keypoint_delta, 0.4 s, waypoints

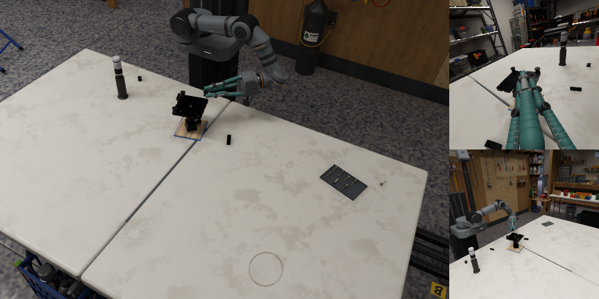R -30 935 1254, -95 5 -30, -28 -50 82, 19. Base. Camera 1098, 3 71 71, 100 -4 0

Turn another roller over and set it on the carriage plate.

R499513500495492514506511484 B500501500
